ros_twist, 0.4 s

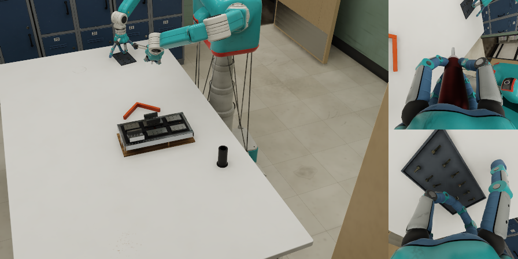R 513 -310 28, 0 0 -100, 37 -93 0, 0, tips 0 -4 111, 82 0 118, 0 5 111, -85 0 117. L 426 202 253, -6 -72 -69, 39 -65 65, 27, tips 0 21 122, 21 0 123, 0 -19 122, -19 0 122. Base. Camera 754 2011 1233, -22 -76 -61, -96 28 1

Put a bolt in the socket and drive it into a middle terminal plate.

right_twist: {linear: {x: -0.013, y: 0.034, z: 0.026}, angular: {x: 0.10, y: -0.04, z: 0.08}}
right_gripper: {position: 0.000}
right_thumb: {thumb_x: 0.000, thumb_y: -0.002, thumb_z: 0.003}
right_index: {index_x: 0.004, index_y: 0.000, index_z: -0.001}
right_middle: {middle_x: 0.000, middle_y: 0.000, middle_z: 0.000}
right_ring: {ring_x: 0.000, ring_y: 0.000, ring_z: 0.000}
left_twist: {linear: {x: 0.000, y: -0.014, z: -0.002}, angular: {x: -0.02, y: -0.08, z: -0.16}}
left_gripper: {position: 0.011}
left_thumb: {thumb_x: 0.000, thumb_y: 0.000, thumb_z: 0.000}
left_index: {index_x: 0.000, index_y: 0.000, index_z: 0.000}
left_middle: {middle_x: 0.000, middle_y: 0.000, middle_z: 0.000}
left_ring: {ring_x: 0.000, ring_y: 0.000, ring_z: 0.000}
cmd_vel: {linear: {x: 0.000, y: 0.000}, angular: {z: 0.000}}
